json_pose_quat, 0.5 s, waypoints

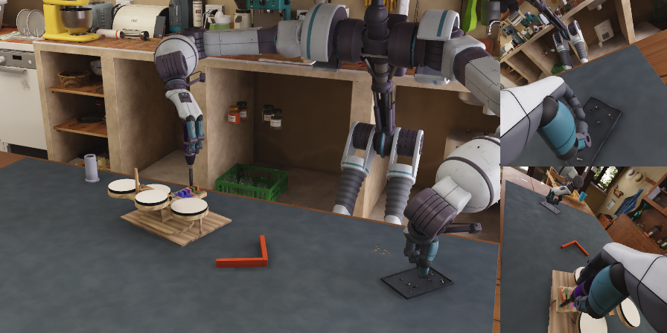R 615 -408 964, 6 1 -100, 65 76 4, 24, tips 21 36 153, 33 79 154, 10 82 154. L 731 305 789, -4 2 -100, 91 41 -3, 0, tips 24 -45 133, 27 -72 136, 9 -54 93. Base. Camera 2017 472 1547, -84 -41 -37, -44 90 0
{"right": {"position": [0.615, -0.408, 0.964], "rotation": [0.028, 0.349, 0.937, 0.013], "gripper": 0.024, "thumb": [0.021, 0.036, 0.153], "index": [0.033, 0.079, 0.154], "middle": [0.010, 0.082, 0.154]}, "left": {"position": [0.731, 0.305, 0.789], "rotation": [0.023, -0.544, -0.839, 0.002], "gripper": 0.000, "thumb": [0.024, -0.045, 0.133], "index": [0.027, -0.072, 0.136], "middle": [0.009, -0.054, 0.093]}, "base": [0.000, 0.000, 0.000]}

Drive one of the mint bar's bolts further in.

{"right": {"position": [0.615, -0.410, 0.964], "rotation": [0.021, 0.174, 0.984, 0.019], "gripper": 0.009, "thumb": [0.023, 0.059, 0.146], "index": [0.032, 0.071, 0.152], "middle": [0.008, 0.067, 0.148]}, "left": {"index": [0.027, -0.072, 0.135], "middle": [0.009, -0.055, 0.092]}}
